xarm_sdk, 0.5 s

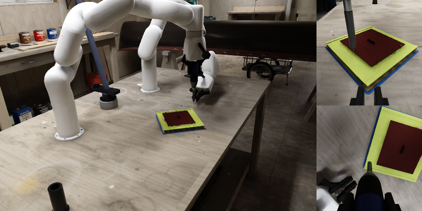R 468 114 241, 0 0 -100, -53 -85 0, 36. L 441 210 64, 1 -93 -37, -100 -1 0, 12. Camera 950 -951 555, -50 77 -39, 85 53 -4
right.set_servo_cartesian([468.4, 113.7, 240.5, -179.8, 0.1, -32.1])
right.set_gripper_position(348)
left.set_servo_cartesian([441.0, 209.8, 63.8, -179.4, -68.2, -90.1])
left.set_gripper_position(115)

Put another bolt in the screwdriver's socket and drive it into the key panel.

right.set_servo_cartesian([505.8, 22.7, 228.6, -179.9, 0.2, -32.2])
right.set_gripper_position(191)
left.set_servo_cartesian([441.0, 226.2, 77.0, -180.1, -78.0, -89.3])
